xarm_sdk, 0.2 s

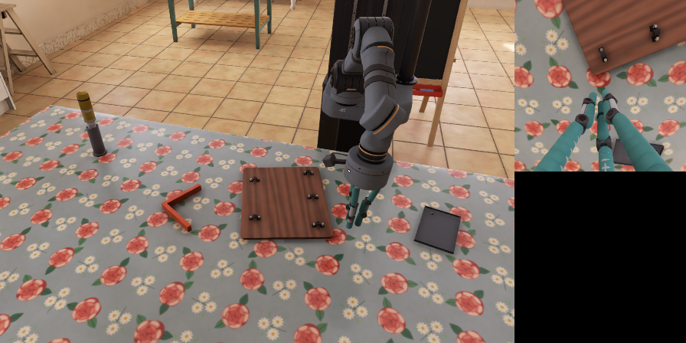R 641 74 64, 3 -7 -100, -78 -63 2, 14. Base. Camera 1397 72 766, -76 -25 -60, -30 95 -1
arm.set_servo_cartesian([641.1, 74.2, 64.3, 178.6, -4.1, -50.9])
arm.set_gripper_position(96)
base.move(0.0, 0.0, 0.0)

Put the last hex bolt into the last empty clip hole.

arm.set_servo_cartesian([629.9, 89.8, 63.5, 179.6, -4.0, -65.9])
base.move(0.0, -0.2, 0.0)
